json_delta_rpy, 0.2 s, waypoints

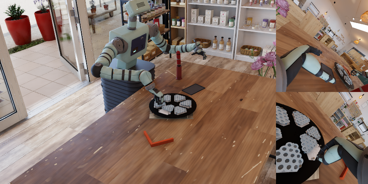R 536 -363 78, 1 0 -100, 100 -2 1, 0, tips 14 34 101, 15 43 101, 5 36 60. L 476 295 155, 0 -100 -3, -100 0 10, 81, tips 13 10 103, 18 -88 105, 4 -90 106. Base. Camera 1387 -1623 1007, -55 68 -48, 80 60 -7

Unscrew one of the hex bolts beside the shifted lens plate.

{"right": {"position": {"x": -0.5, "y": -1.2, "z": -1.4}, "rotation": {"roll": -0.1, "pitch": 0.3, "yaw": 1.0}, "grip": 0.09, "thumb": {"thumb_x": -1.1, "thumb_y": -11.7, "thumb_z": 4.0}, "index": {"index_x": -1.6, "index_y": 13.5, "index_z": 4.6}, "middle": {"middle_x": 0.5, "middle_y": 0.0, "middle_z": 1.1}}, "left": {"position": {"x": 0.1, "y": 0.1, "z": 0.0}, "rotation": {"roll": 0.0, "pitch": -0.1, "yaw": 0.1}, "thumb": {"thumb_x": 0.2, "thumb_y": -0.6, "thumb_z": 0.0}, "index": {"index_x": 0.0, "index_y": -0.9, "index_z": -0.3}, "middle": {"middle_x": 0.1, "middle_y": -0.2, "middle_z": 0.0}}, "base": {"forward": 0.1, "left": 0.1, "turn_left": 0.0}}
